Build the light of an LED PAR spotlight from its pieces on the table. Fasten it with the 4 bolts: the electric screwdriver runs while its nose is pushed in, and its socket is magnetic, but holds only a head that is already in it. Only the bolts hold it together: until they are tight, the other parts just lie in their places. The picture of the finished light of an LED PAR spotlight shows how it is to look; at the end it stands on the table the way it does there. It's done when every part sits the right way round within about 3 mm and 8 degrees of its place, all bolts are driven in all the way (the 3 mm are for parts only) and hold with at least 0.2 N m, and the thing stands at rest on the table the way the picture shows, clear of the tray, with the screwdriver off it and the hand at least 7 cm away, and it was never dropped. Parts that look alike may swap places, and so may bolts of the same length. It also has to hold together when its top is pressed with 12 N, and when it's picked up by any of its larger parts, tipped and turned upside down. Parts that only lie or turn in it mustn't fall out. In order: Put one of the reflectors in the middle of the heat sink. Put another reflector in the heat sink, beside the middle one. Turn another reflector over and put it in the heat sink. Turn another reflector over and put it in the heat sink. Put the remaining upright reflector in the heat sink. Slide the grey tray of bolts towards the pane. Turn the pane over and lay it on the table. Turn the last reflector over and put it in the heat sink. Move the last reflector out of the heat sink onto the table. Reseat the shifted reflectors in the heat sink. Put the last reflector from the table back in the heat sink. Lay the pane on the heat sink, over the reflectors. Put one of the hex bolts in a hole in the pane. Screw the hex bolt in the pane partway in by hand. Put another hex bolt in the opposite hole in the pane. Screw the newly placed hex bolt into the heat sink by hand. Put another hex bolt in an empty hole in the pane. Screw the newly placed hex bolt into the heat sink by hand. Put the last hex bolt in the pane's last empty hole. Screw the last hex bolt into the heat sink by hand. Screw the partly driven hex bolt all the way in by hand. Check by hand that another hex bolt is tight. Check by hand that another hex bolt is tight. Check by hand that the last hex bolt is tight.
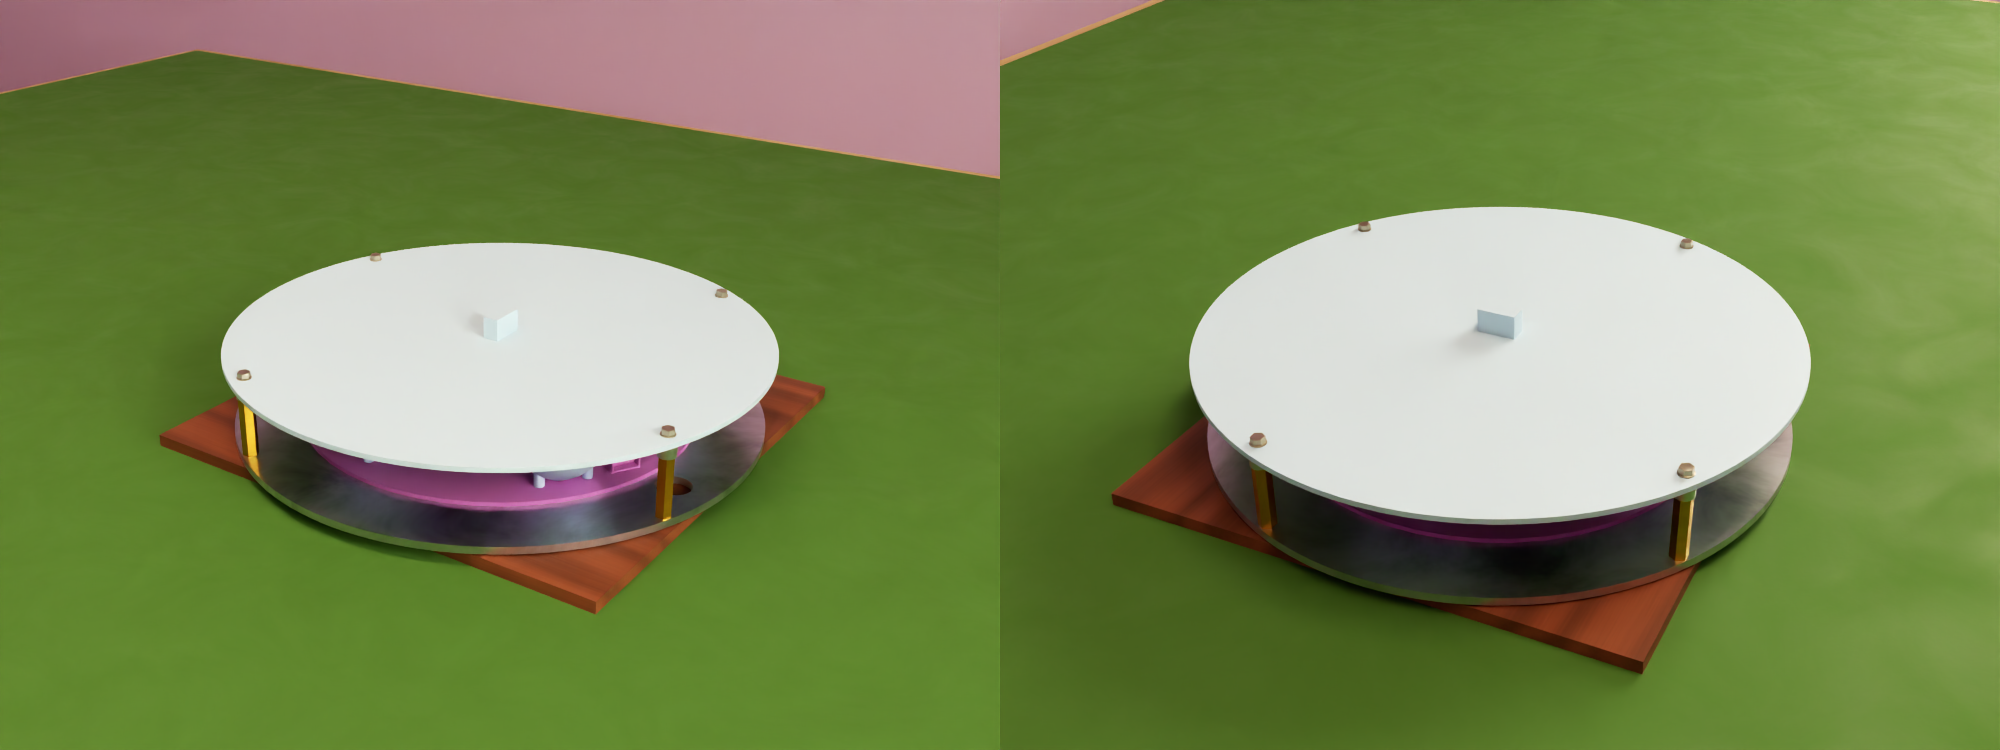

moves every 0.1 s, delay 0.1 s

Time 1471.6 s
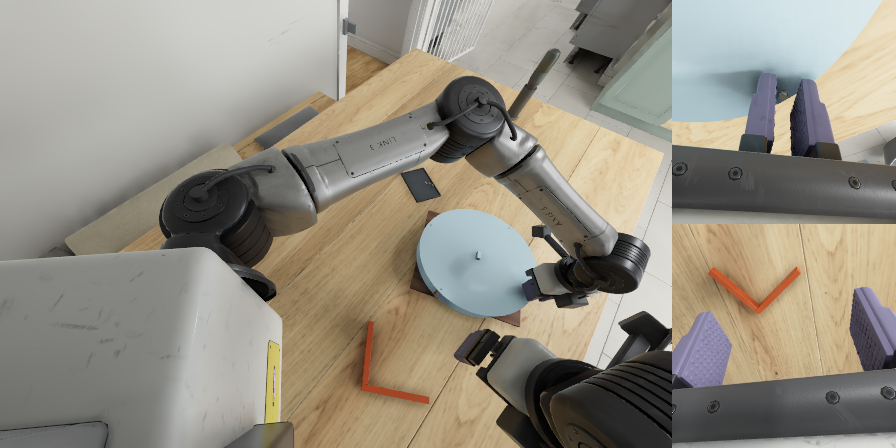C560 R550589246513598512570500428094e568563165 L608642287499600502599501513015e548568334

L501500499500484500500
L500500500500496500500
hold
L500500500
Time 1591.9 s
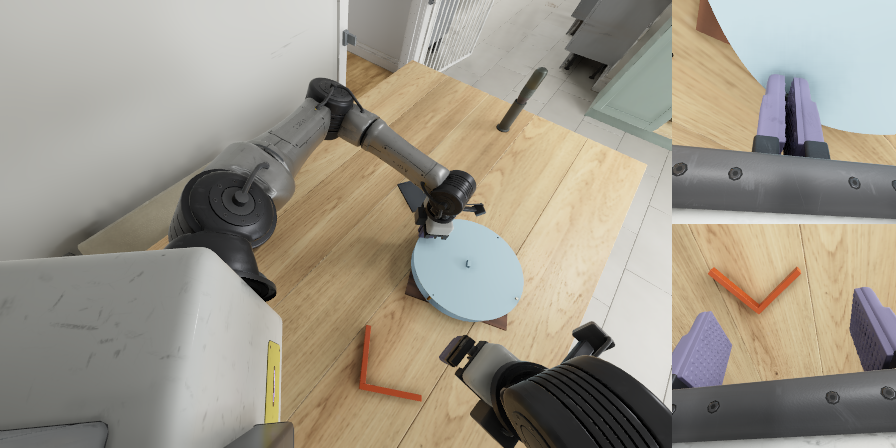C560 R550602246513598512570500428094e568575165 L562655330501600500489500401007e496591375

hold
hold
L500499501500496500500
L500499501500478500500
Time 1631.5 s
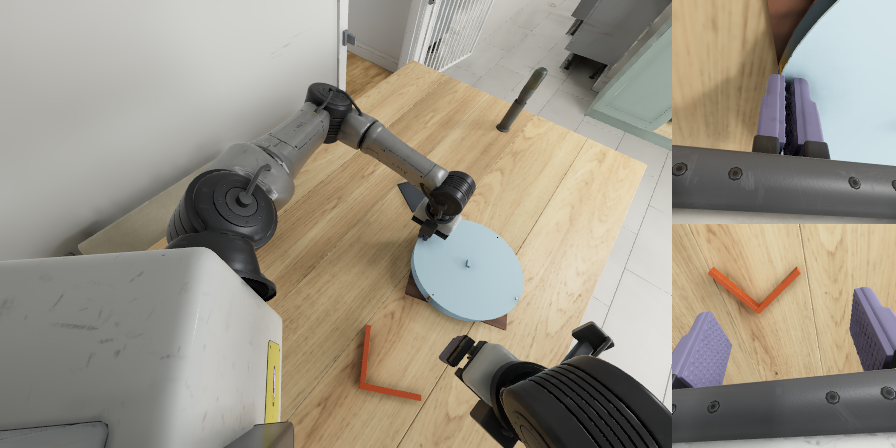C560 R550602246513598512570500428094e568575165 L562656331500600501563501423005e495594375

L500500501500556500500
L500500501500556500500
L500500500500544500515
L500500500500523500511
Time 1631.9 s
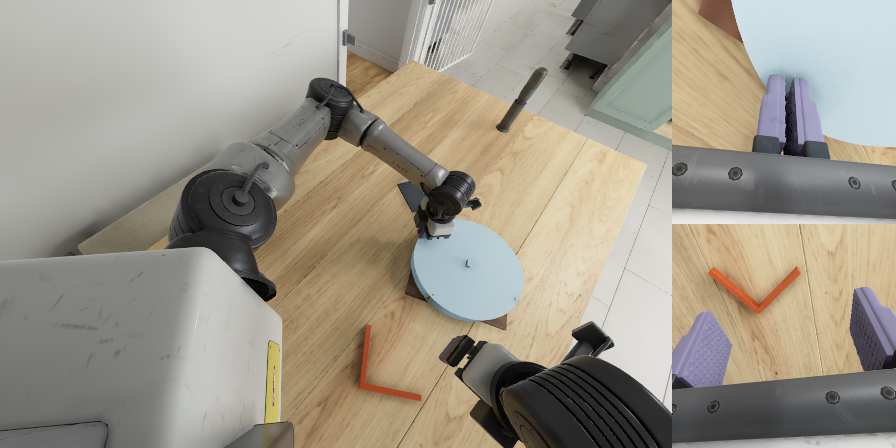C560 R550602246513598512570500428094e568575165 L562656330500600500495500400005e496592375

L500500500500507500500
hold
hold
hold
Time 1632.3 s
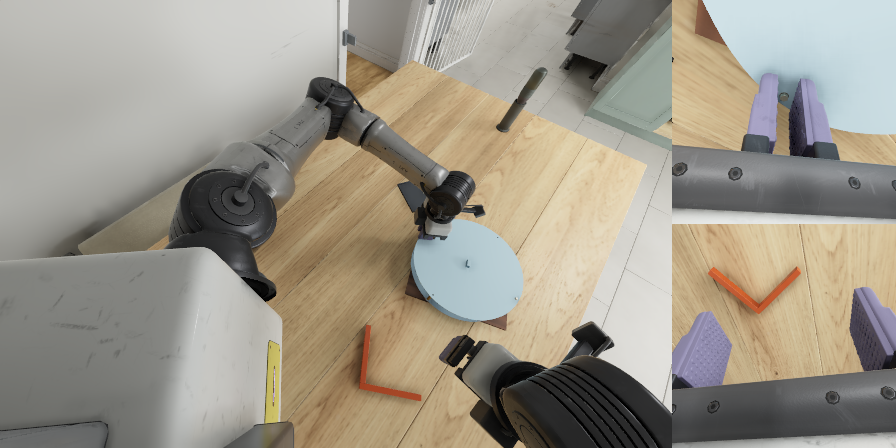C560 R550602246513598512570500428094e568575165 L562656330500600500488500401016e496592375

L500500500500488500500
L500500500500466500500
L500500500500450500500
L500500500500445500500
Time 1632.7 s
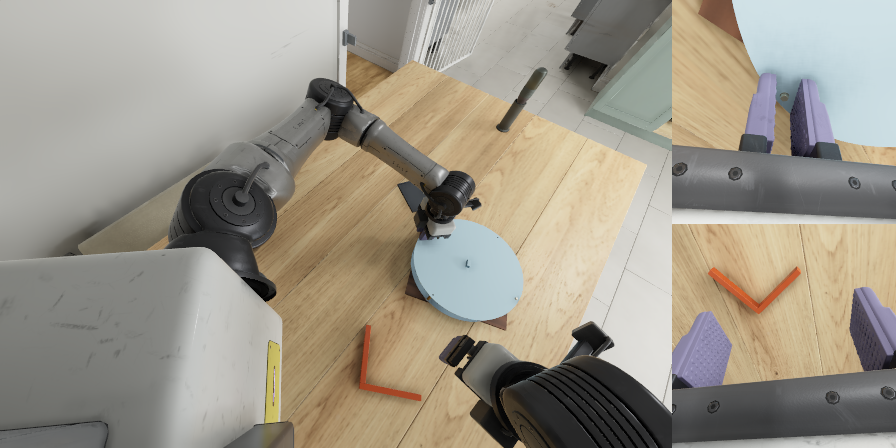C560 R550602246513598512570500428094e568575165 L562656331500600500528500404016e495593375

L500500500500444500500
L500500500500443500500
L500500500500443500500
L500500500500444500500
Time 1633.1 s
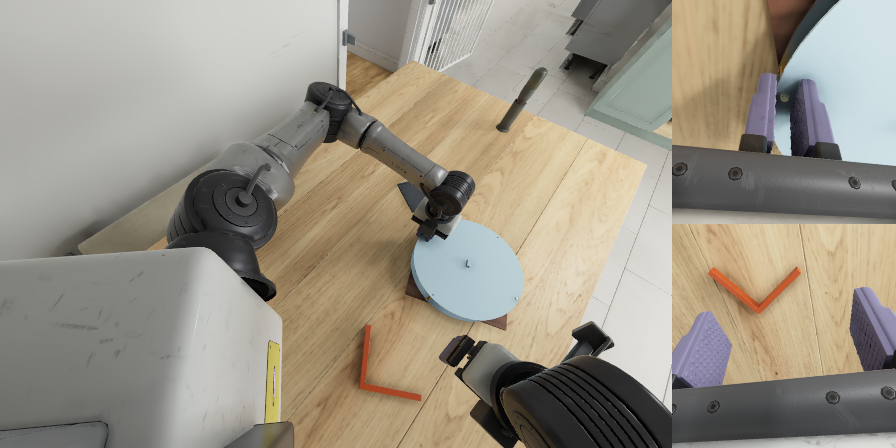C560 R550602246513598512570500428094e568575165 L562656331500600501589501454016e495594375

L501500500500444500500
L500500500500444500500e501501500
L500500500500443500500
L500500500500443500500
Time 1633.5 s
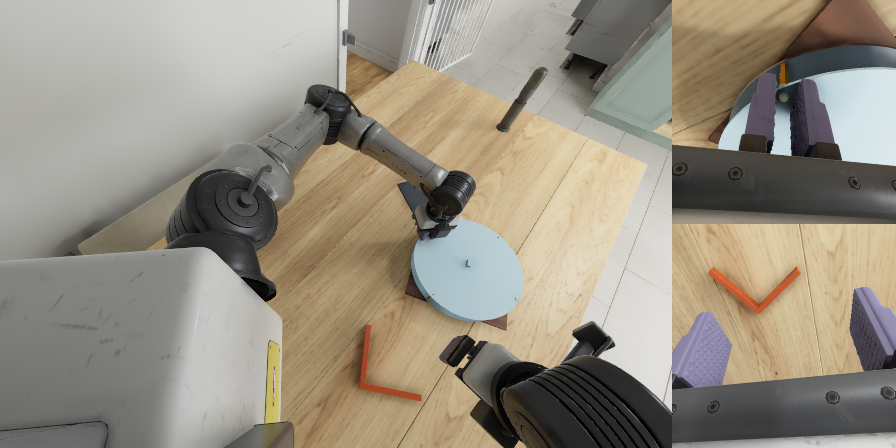C560 R550602246513598512570500428094e568575165 L562655331499600501595501532016e495595375

L500501499500444500500
L500500500500444500500
L500500500500444500500
L500499500500444500500
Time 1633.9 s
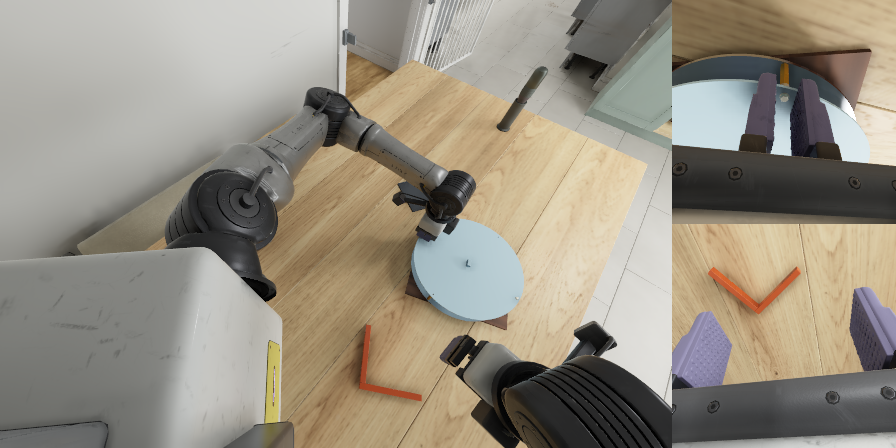C560 R550602246513598512570500428094e568575165 L561655331498600500542501591016e494597374

L500500500500443500500
L500500500500444500500
L500500500500444500500
L500500499500444500500
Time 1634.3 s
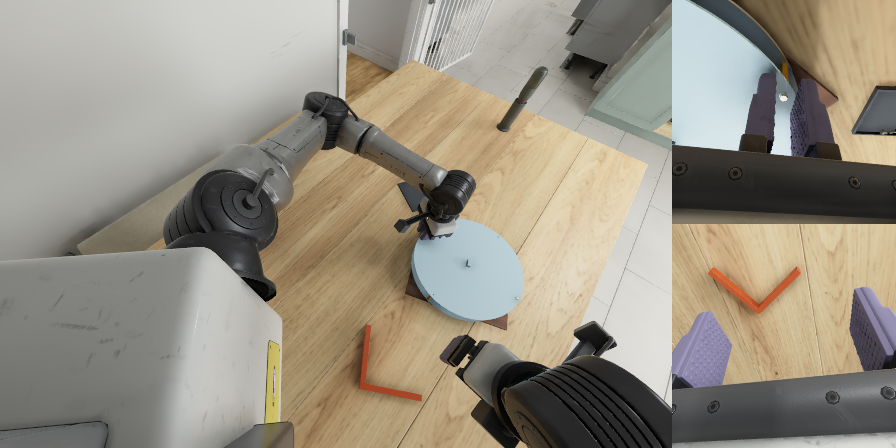C560 R550602246513598512570500428094e568575165 L561655330499600499464500593016e493599374

L500500500500443500500
L500500500500444500500e499502499
L499500500500444500500
L500500500500444500500
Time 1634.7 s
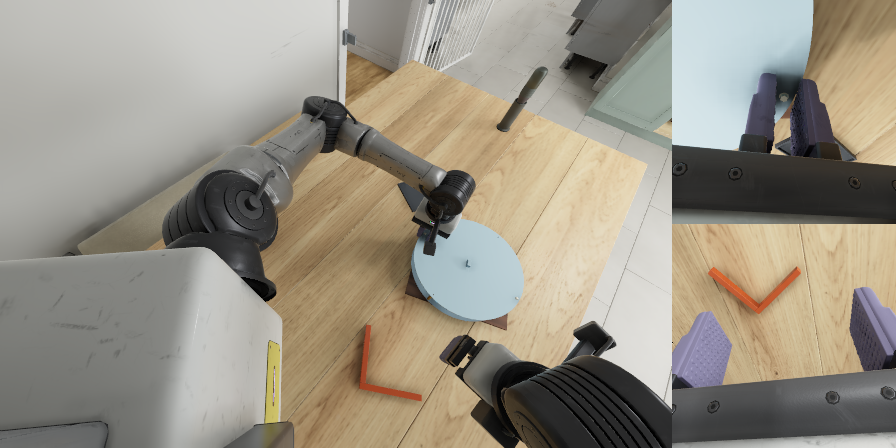C560 R550602246513598512570500428094e568575165 L561656330500600499408500538016e493601373

L500500500500444501500
L500500500500444501500
L500500500500456500500
L500500500500477500500
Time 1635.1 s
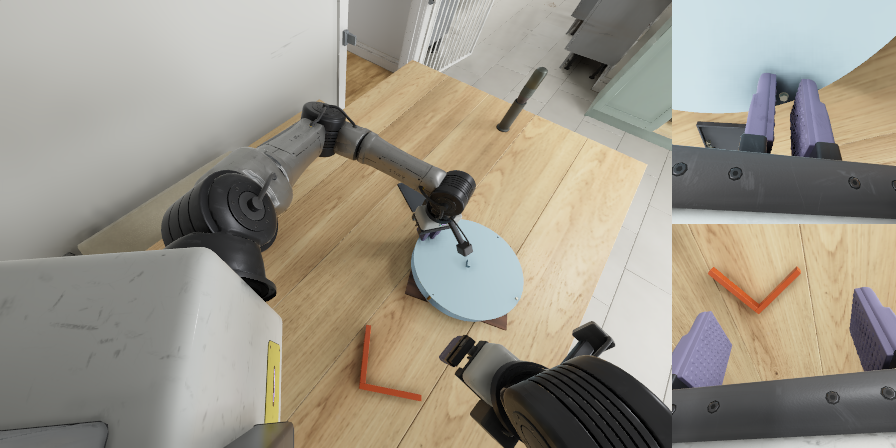C560 R550602246513598512570500428094e568575165 L562656330500600499406500465016e492604372

hold
hold
L500500500
hold
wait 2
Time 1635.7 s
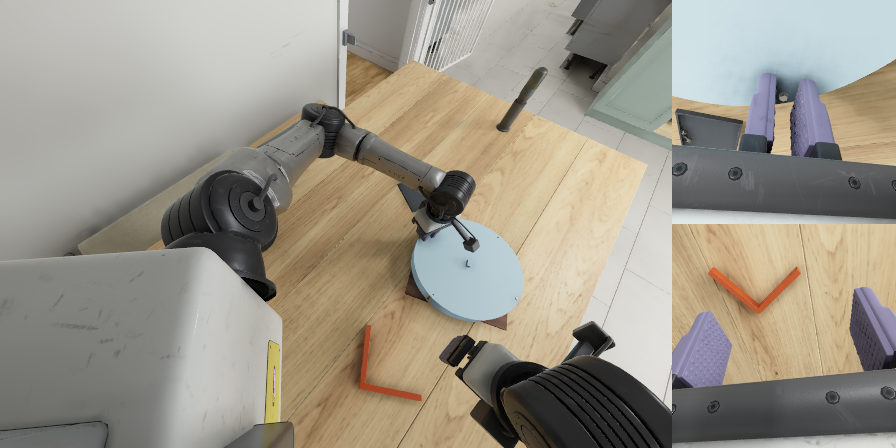C560 R550602246513598512570500428094e568575165 L562656330500600499408499460016e492604372

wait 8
L500500500500500500484
hold
hold
hold
hold
hold
L500500500500502500500
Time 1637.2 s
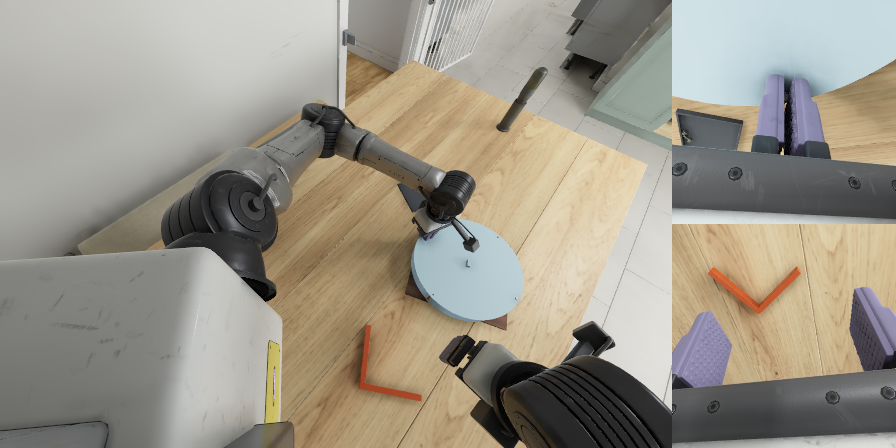C560 R550602246513598512570500428094e568575165 L562656330500600499408499460005e492604372

L500500500500520500500
L500500500500541500500
L500500500500553500500
L500500500500556500500
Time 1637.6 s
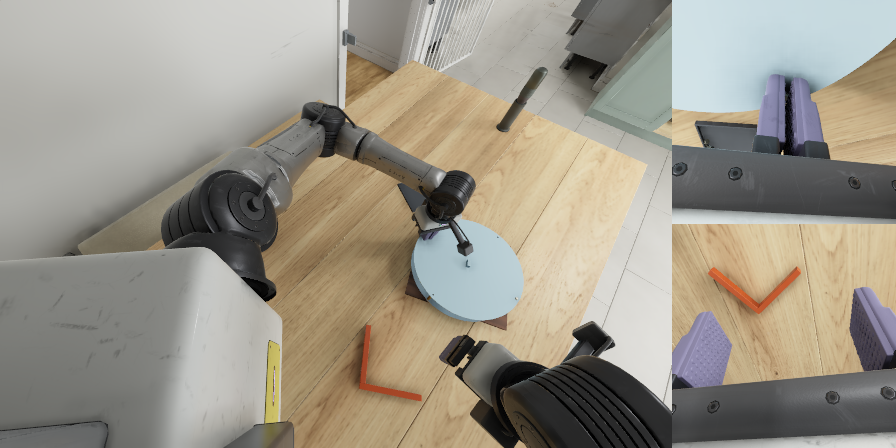C560 R550602246513598512570500428094e568575165 L561656330499600499400499497005e492603373

L500500500500557500500
L500501500500556500500
L500500500500556500500
L500500500500556500500
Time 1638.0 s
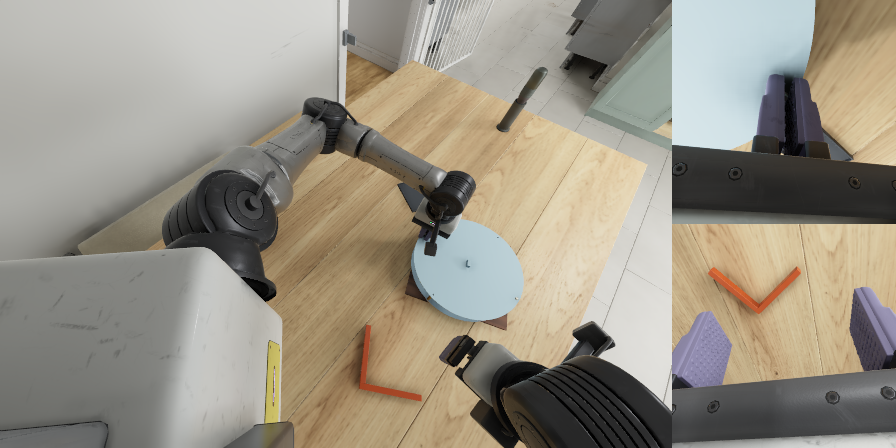C560 R550602246513598512570500428094e568575165 L561656330498600499428499570005e493600373

L500500500500556500500
L500500500500557500500e502492502
L500501500500557500500
L500501500500556500500
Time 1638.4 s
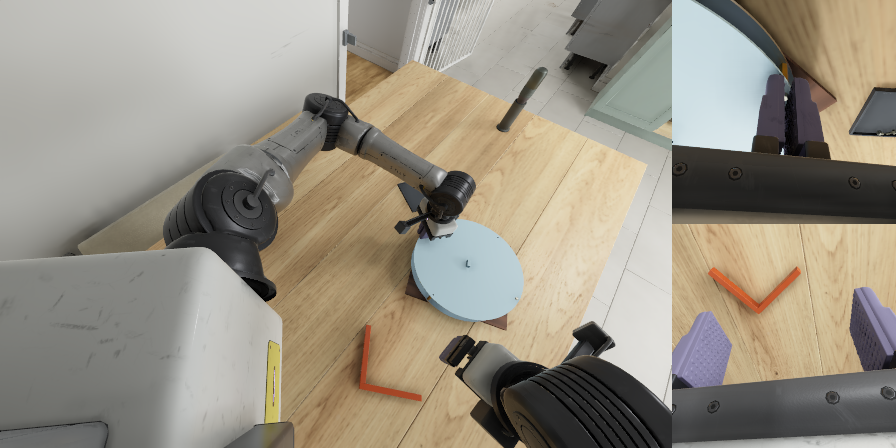C560 R550602246513598512570500428094e568575165 L561656331498600500501500600005e494598374

L500501500500556500500
L500501500500556500500
L500500500500556500500
L500500500500557500500
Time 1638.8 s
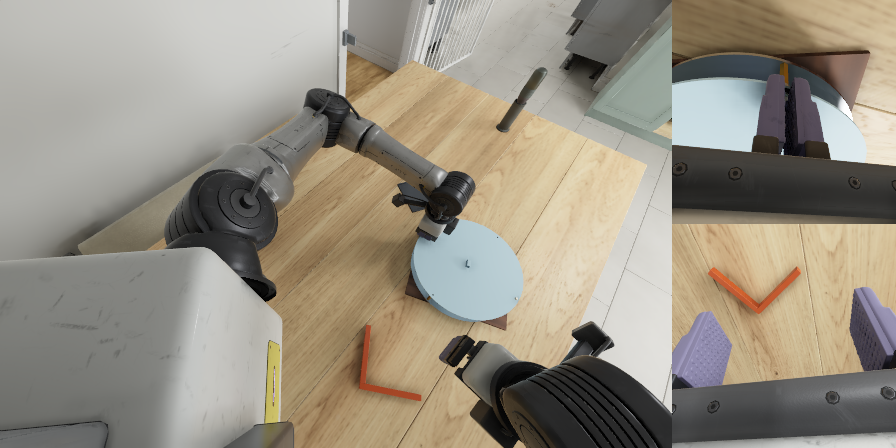C560 R550602246513598512570500428094e568575165 L561656331499600501572500569005e494596374

L500500500500557500500
L500500500500556500500
L500500500500556500500
L500500499500556500500
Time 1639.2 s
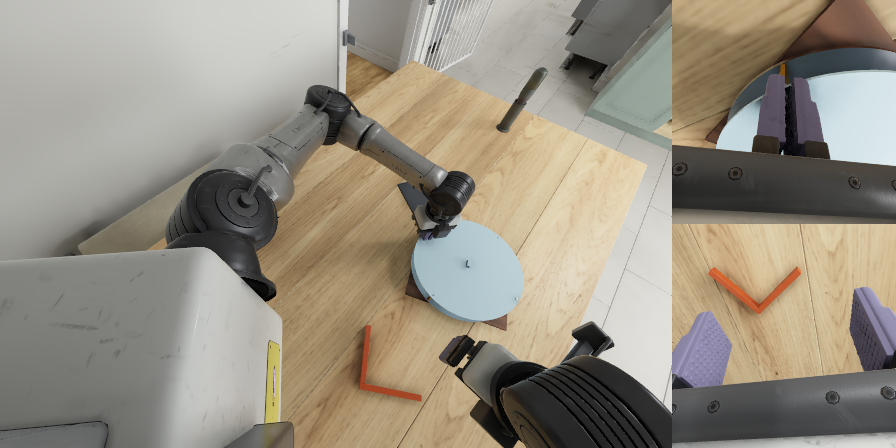C560 R550602246513598512570500428094e568575165 L562656331500600501600501496005e494595375

L500500500500557500500
L500500500500556500500
L500500500500556500500
L500500500500557500500
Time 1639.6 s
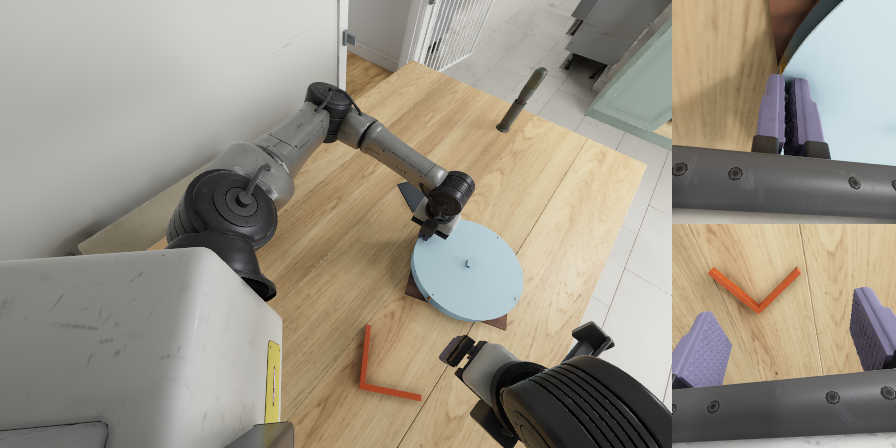C560 R550602246513598512570500428094e568575165 L562656331501600501566500425005e495594375

L500500500500556500500e504494501
L500500500501554500514
L500500501501537500511
L500500501500516500500
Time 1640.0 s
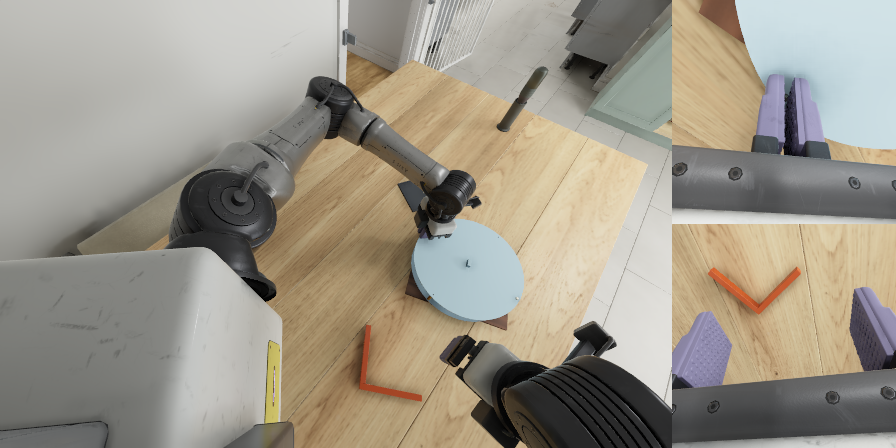C560 R550602246513598512570500428094e568575165 L562655330501600500495500400005e496591375

hold
L500500500
hold
L500500500500497500500
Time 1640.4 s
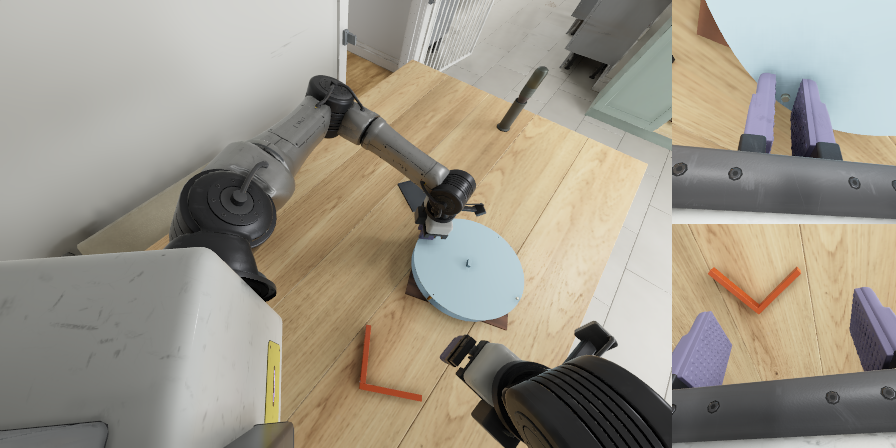C560 R550602246513598512570500428094e568575165 L562655331501600500489500401016e496591375

L500500500500480500500
L500500500500459501500
L499501499500447501500
L499500500500444500500
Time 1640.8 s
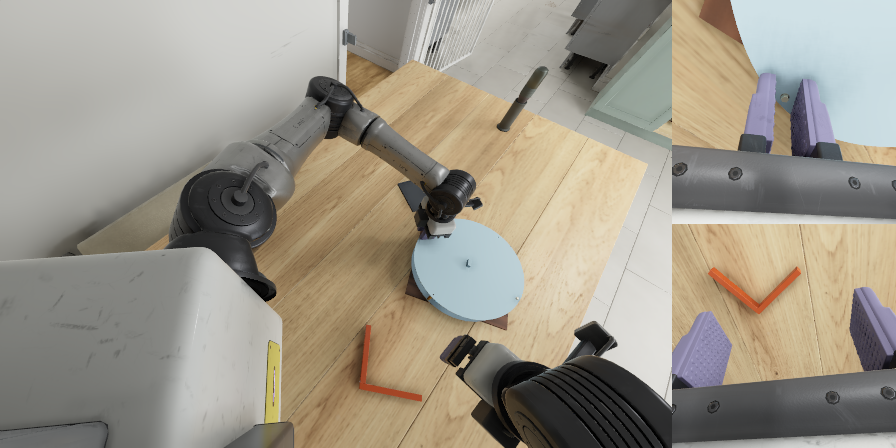C560 R550602246513598512570500428094e568575165 L562655331500600500527500404016e496592375

L500500500500443500500
L500500500500444500500
L500500500500444500500
L500500500500444500500
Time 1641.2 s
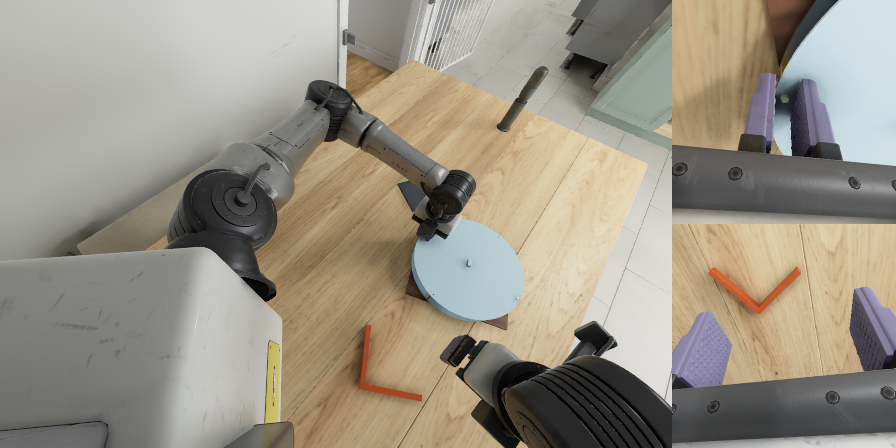C560 R550602246513598512570500428094e568575165 L562655331500600501588501453016e495594375

L500500500500444500500
L501500500500443500500e500501499
L500500500500444500500
L501499500500444500500
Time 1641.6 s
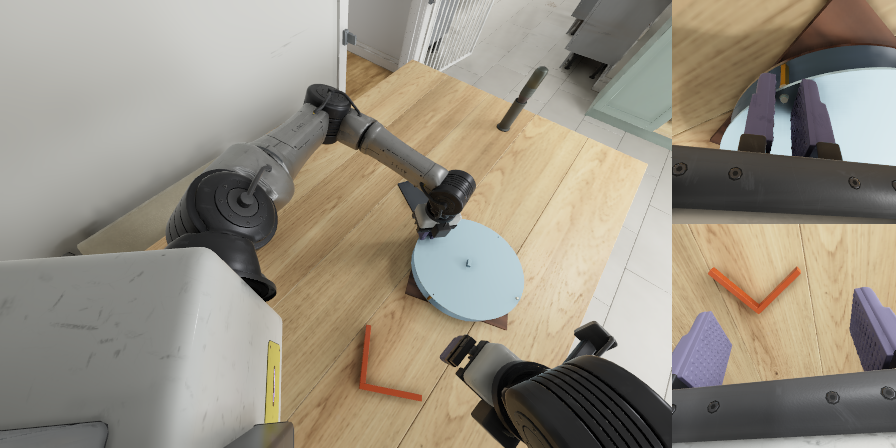C560 R550602246513598512570500428094e568575165 L561656331499600501595501531016e494595375

L500500500500444500500
L500501500500444500500
L500500500500444500500
L500500500500444500500
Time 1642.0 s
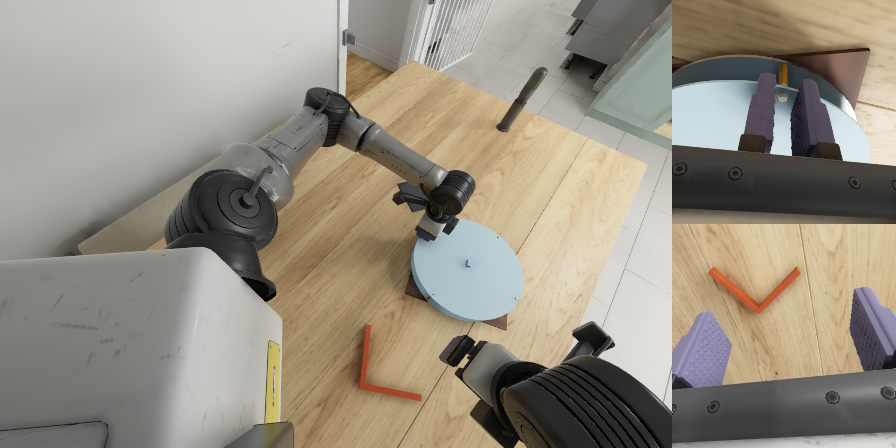C560 R550602246513598512570500428094e568575165 L561656331498600500544501590016e494597374

L500500500500444500500
L500500499500443500500
L500500499500443500500
L500500499500444500500
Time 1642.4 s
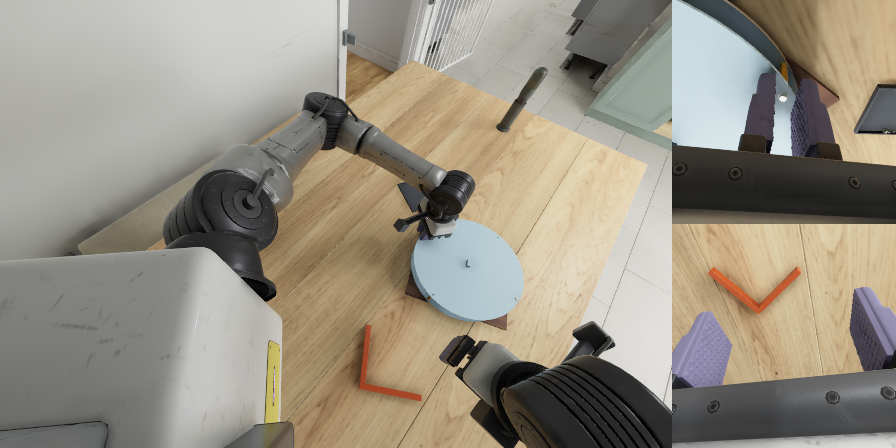C560 R550602246513598512570500428094e568575165 L561656330499600499465500594016e493600374

L500500500500444501500e500503499
L500500500500444501500
L500500500500443500500
L500501500500444500500
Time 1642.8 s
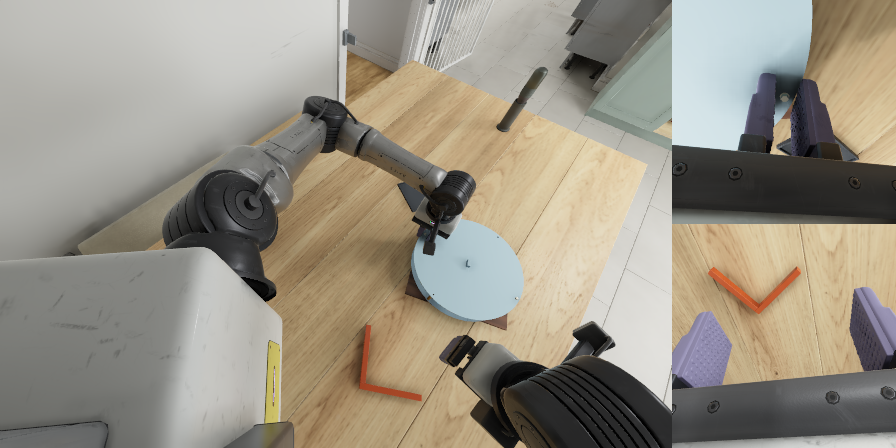C560 R550602246513598512570500428094e568575165 L561656330499600499408500540016e493601373

L500500500500444500500
L500500500500447500500
L500500500500464500500
L500501500500485500500
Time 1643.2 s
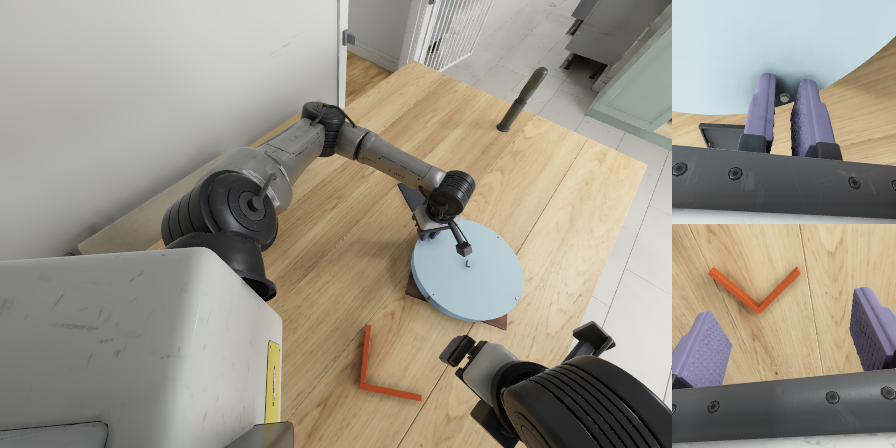C560 R550602246513598512570500428094e568575165 L562656330500600499406500465016e492604372

hold
L500500500
hold
hold
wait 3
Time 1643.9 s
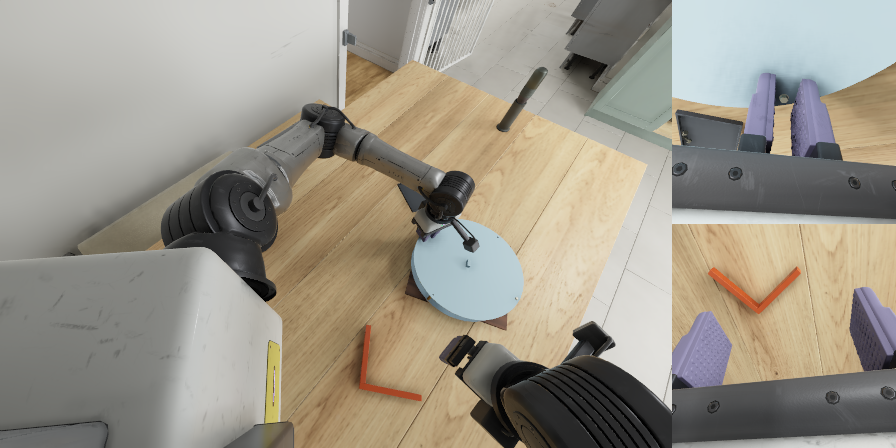C560 R550602246513598512570500428094e568575165 L562656330501600499408500460016e492604372

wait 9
L500500500500500501484
hold
L500500500500500500500
hold
hold
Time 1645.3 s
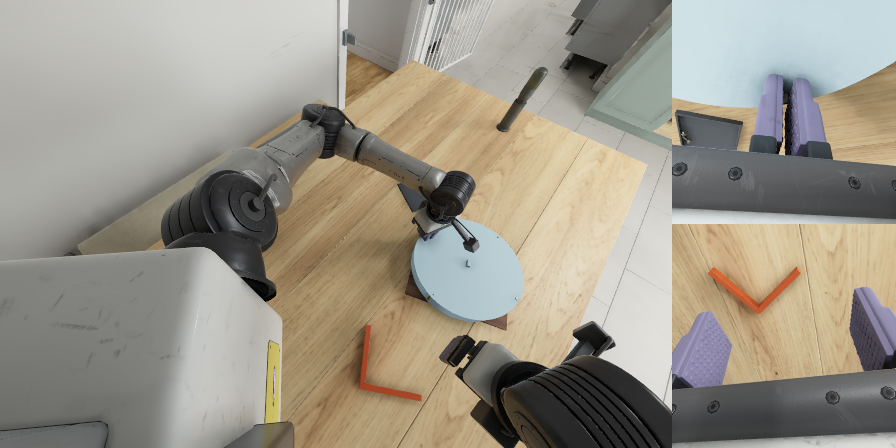C560 R550602246513598512570500428094e568575165 L562656330500600499408500460005e492604372

hold
hold
L500502500
L499505499
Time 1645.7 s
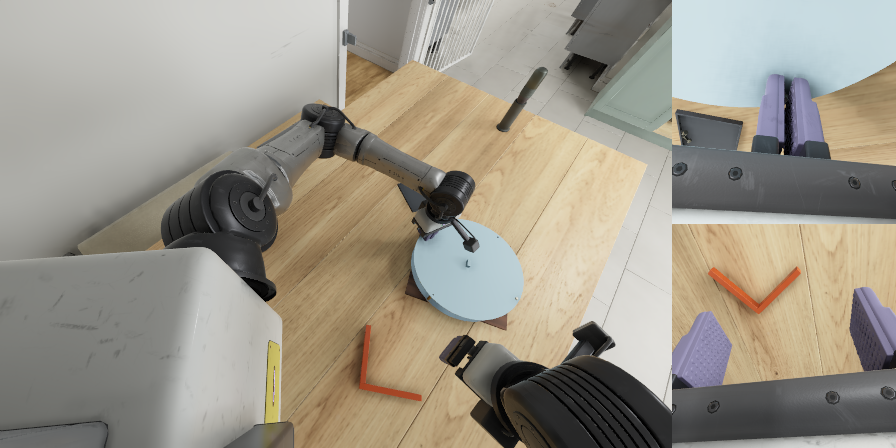C560 R550602246513598512570500428094e568575165 L562656330500600499408500460005e492604372

L499507499
L498509499
L498511499
hold
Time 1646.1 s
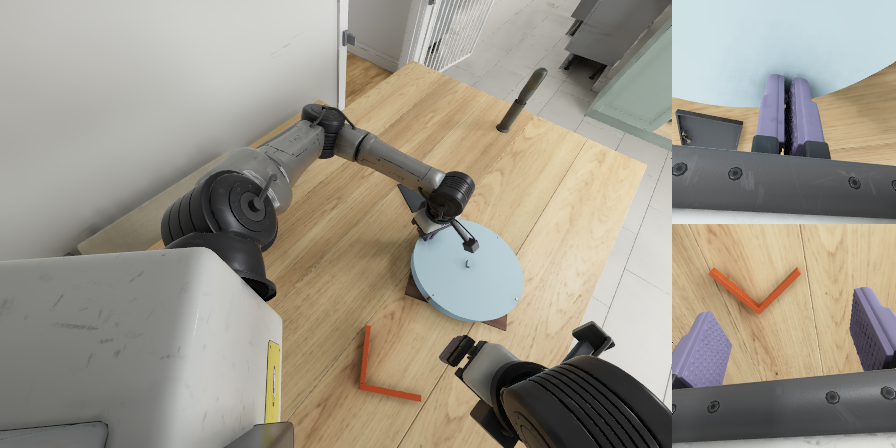C560 R550602246513598512570500428094e568575165 L562656330500600499408500460005e492604372

L498512498
hold
hold
hold
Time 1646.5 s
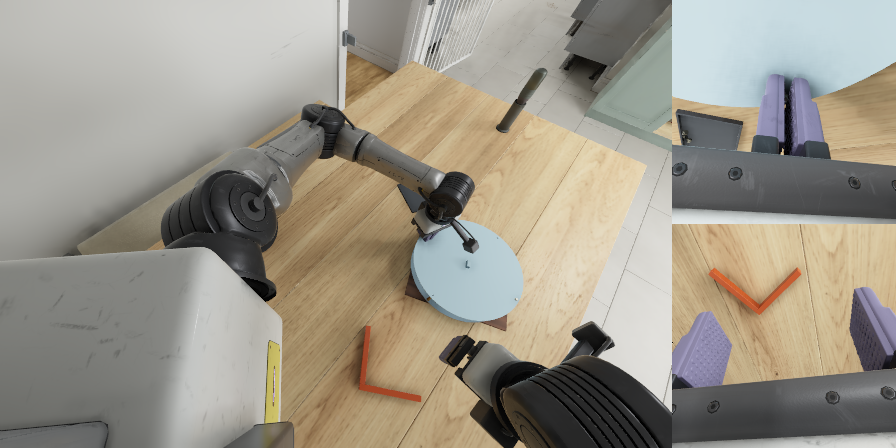C560 R550602246513598512570500428094e568575165 L562656330501600499408500460005e492604372

hold
hold
hold
hold
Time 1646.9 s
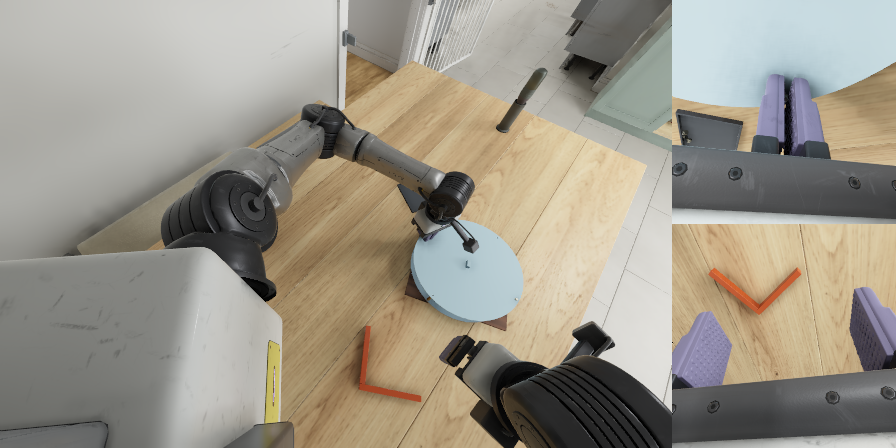C560 R550602246513598512570500428094e568575165 L562656330501600499408500460005e492604372

hold
hold
hold
hold
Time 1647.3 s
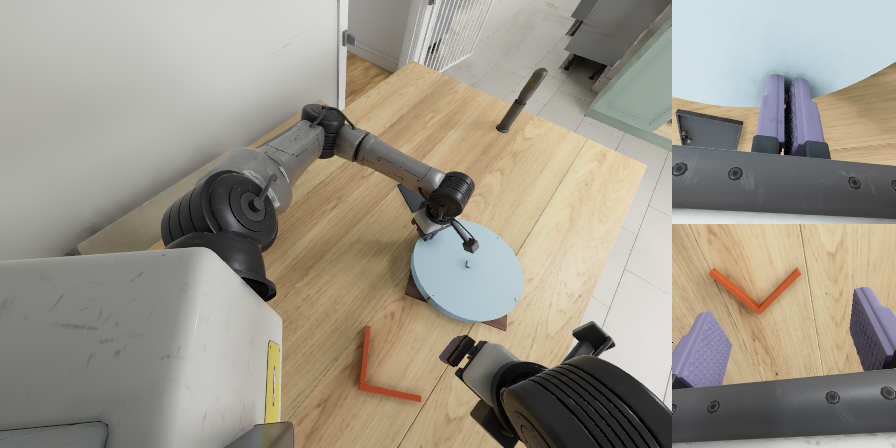C560 R550602246513598512570500428094e568575165 L562656330501600499408500460005e492604372

L497514498
L497516498
L496517498
L496519498500505501500
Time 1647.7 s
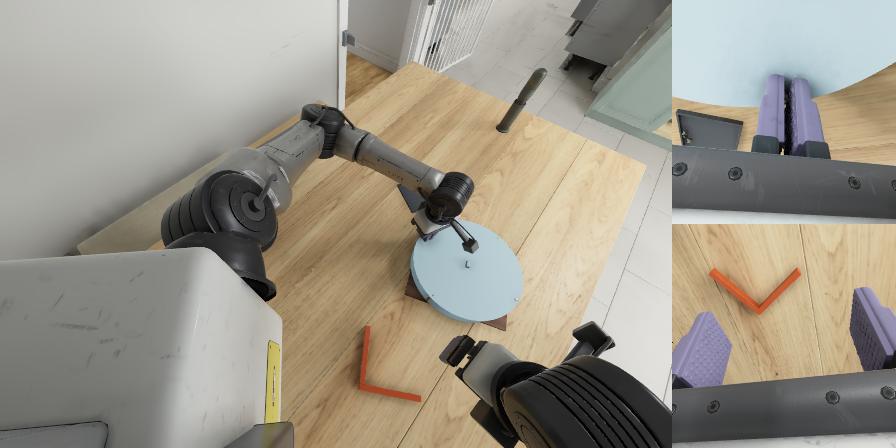C560 R550602246513598512570500428094e568575165 L562656330501600499408500460005e491604372

L496519498500524501500
L496519498500543501500
L496519498500553501500
L496519499500555501500
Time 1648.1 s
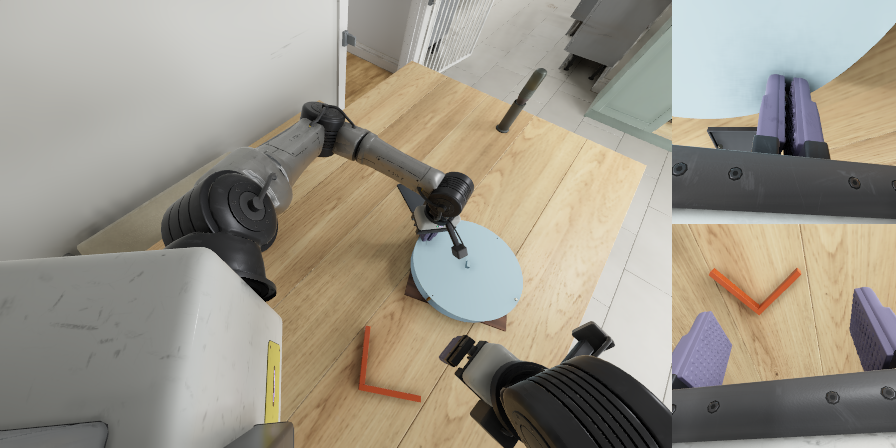C560 R550602246513598512570500428094e568575165 L561656330500600499400501508005e492603372

L496519498500557501500e502497501
L496519498501557501500
L496519498500556501500
L496518498500551501500
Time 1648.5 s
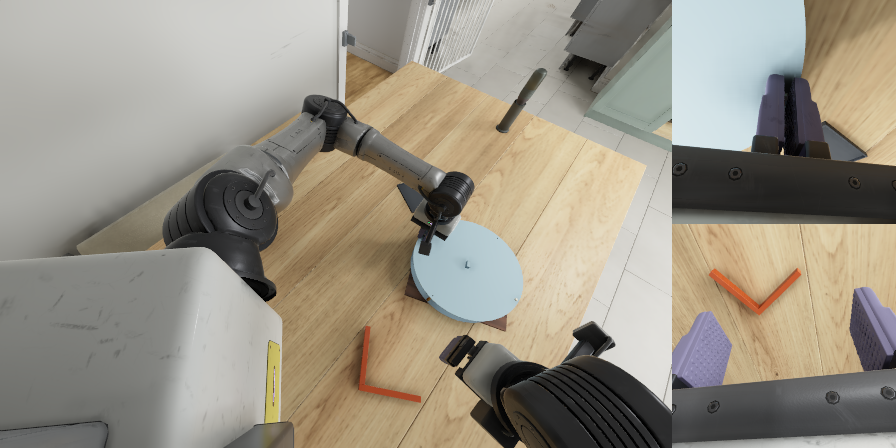C560 R550602246513598512570500428094e568575165 L561656330499600499435500576005e493600373

L496515498500533501500
L497510499
L498506499
L498502499
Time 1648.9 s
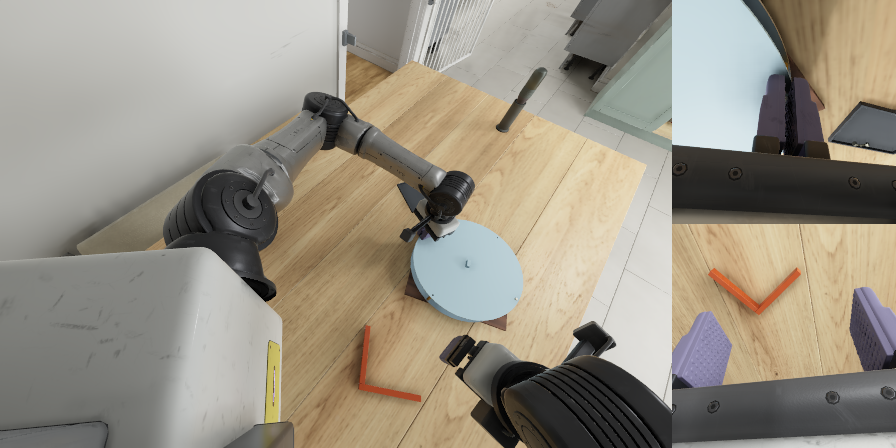C560 R550602246513598512570500428094e568575165 L561656331499600499459500591005e493599374

L499500499
L499500499500501501515
L499500499500501501511
hold
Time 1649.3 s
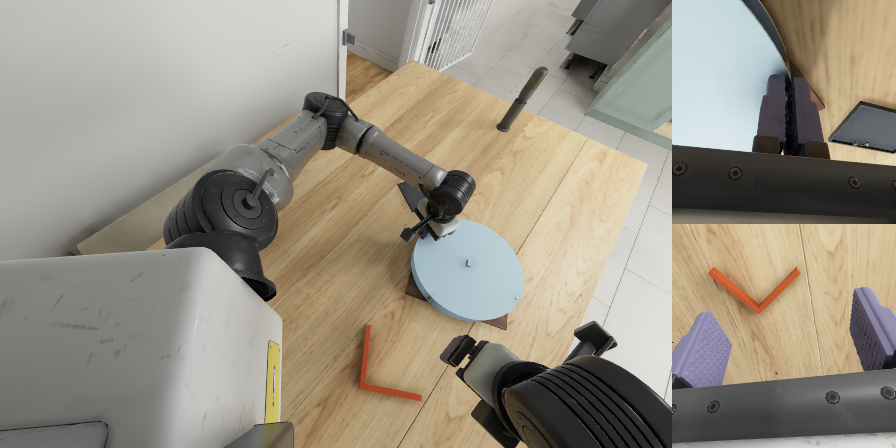C560 R550602246513598512570500428094e568575165 L561656331499600500460500591005e493599374

hold
hold
hold
L500500500
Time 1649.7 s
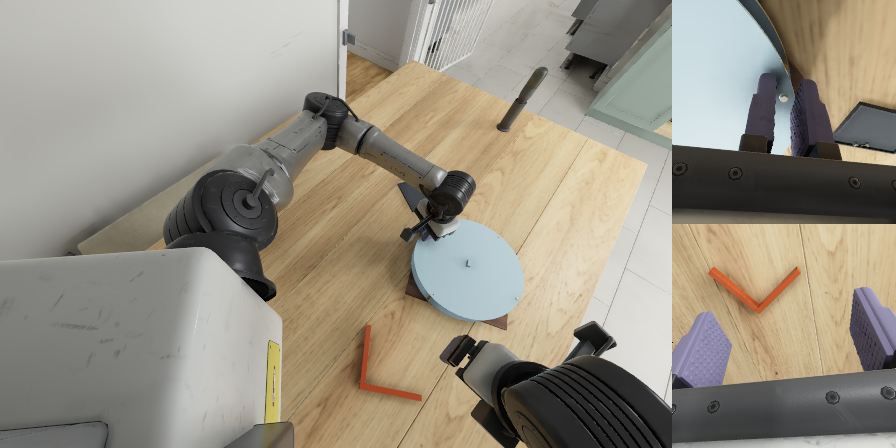C560 R550602246513598512570500428094e568575165 L561656330498600500460500592016e493599374

hold
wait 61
L500493500
L500482500
L501468500
